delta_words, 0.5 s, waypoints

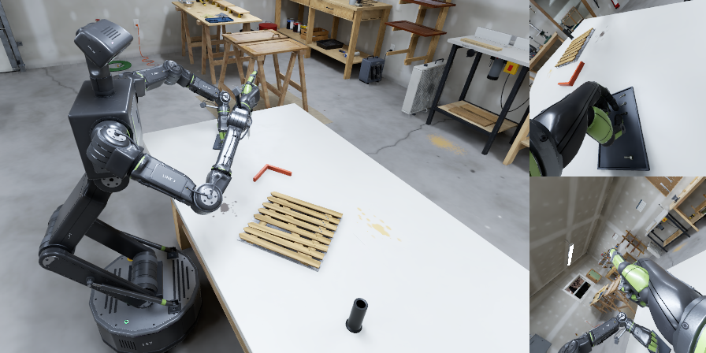R -71 507 1294, -47 -11 88, 88 -15 45, 0, tips 68 94 79, 22 36 67, 6 31 58, -11 29 55, -27 36 68. L -186 930 1568, -3 100 -5, -21 4 98, 1, tips 17 -35 106, 18 -58 108, 6 -43 74, -10 -40 66, -21 -39 60. Base. Camera 942, 2 59 81, 100 -4 0

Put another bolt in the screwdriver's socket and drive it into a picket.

R left 1 up 4 near 1 ccw 1 open 1t497502500i500501496m500504498r500503497l500501497 L down 2 tipaway 0 close 1t500500500i500500500m500500500r500500500l499500499 B500500500
